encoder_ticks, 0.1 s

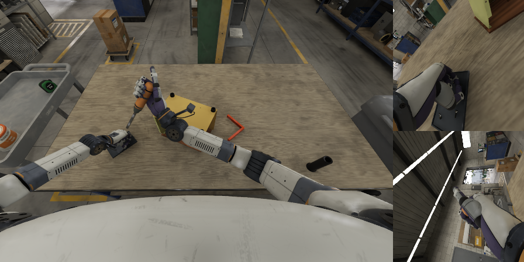R joints 35 2 -67 86 62 31 89, 496 207 419, -7 67 74, 99 15 -5, 0, tips 67 95 79, 21 41 78, 5 37 74, -11 34 71, -29 44 75. L joints 14 62 -48 89 48 -22 15, 486 389 0, 3 0 -100, -96 27 -3, 0, tips 18 -41 106, 19 -54 107, 7 -45 62, -10 -43 56, -22 -42 51. Torso joints 781. Base. Head 0 58. Camera 119 0 718, 53 0 -85, 0 -100 0
2445,2073,1284,3023,2759,2403,3066,0,67,95,79,21,41,78,5,37,74,-11,34,71,-29,44,75,2203,2755,1500,3057,2596,1796,2222,0,18,-41,106,19,-54,107,7,-45,62,-10,-43,56,-22,-42,51,781,0,0,2048,2047,2707

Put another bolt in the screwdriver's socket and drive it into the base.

2444,2073,1285,3025,2760,2401,3064,0,64,96,80,21,41,73,5,38,68,-12,36,66,-29,43,72,2202,2755,1501,3057,2594,1796,2223,0,18,-36,106,19,-59,107,7,-44,63,-10,-43,56,-21,-41,51,781,0,0,2048,2047,2707
